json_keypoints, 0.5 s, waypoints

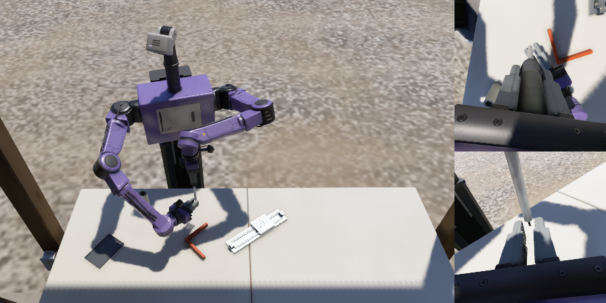R 418 -7 124, -64 72 -28, 75 66 0, 16. L 410 2 289, 0 0 -100, 100 -3 0, 29. Base. Camera 1498 -99 1486, -70 16 -70, 24 97 -2
{"right": {"points": [494.7, -92.9, 157.4, 405.0, -18.6, 123.7, 431.6, 5.0, 123.8]}, "left": {"points": [410.5, 2.1, 408.5, 435.0, 1.5, 288.5, 385.7, 2.9, 288.6]}, "base": [0.0, 0.0, 0.000]}

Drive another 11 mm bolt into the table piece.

{"right": {"points": [507.9, -111.0, 161.5, 421.0, -34.9, 125.8, 442.3, -15.6, 126.5]}, "left": {"points": [411.3, 4.8, 410.4, 421.3, 4.5, 290.4, 401.0, 5.1, 290.4]}}
